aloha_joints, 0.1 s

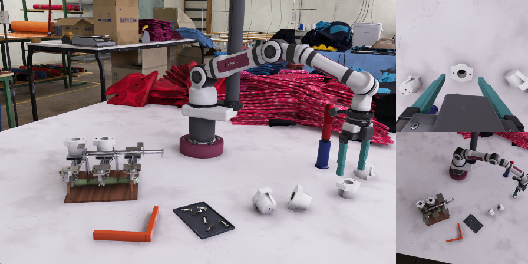R joints -75 63 47 -24 83 -3, 139 538 88, 0 0 -100, 82 -57 0, 80. Camera 1215 547 495, -87 -40 -30, -43 90 3
[-1.317, 1.101, 0.821, -0.415, 1.443, -0.056, 1.00]

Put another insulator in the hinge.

[-1.317, 1.102, 0.823, -0.412, 1.437, -0.054, 1.00]
